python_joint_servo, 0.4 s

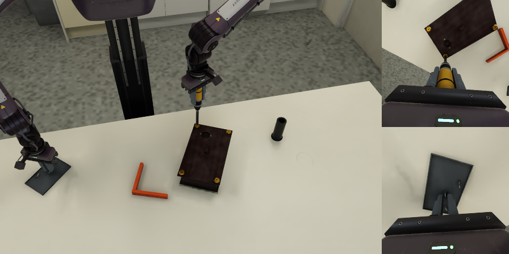R joints 57 54 -115 78 -36 -9 -42, 367 -365 26, 0 0 -100, -40 -92 0, 11. L joints 84 61 -114 125 -67 -19 -2, 329 227 235, 0 0 -100, 46 -89 1, 30. Torso joints 912. Base. Camera 1161 30 1100, -63 13 -77, 21 98 -1
right.servo_j([1.003, 0.948, -2.015, 1.367, -0.622, -0.154, -0.738])
right.gripper.move(0.011)
left.servo_j([1.469, 1.060, -1.992, 2.179, -1.161, -0.329, -0.039])
left.gripper.move(0.030)
torso.move(0.912)
base.move(0.000, 0.000, 0.000)

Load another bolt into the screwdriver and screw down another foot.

right.servo_j([1.003, 0.948, -2.015, 1.366, -0.623, -0.153, -0.738])
left.servo_j([1.468, 1.049, -1.988, 2.167, -1.165, -0.320, -0.037])
left.gripper.move(0.000)
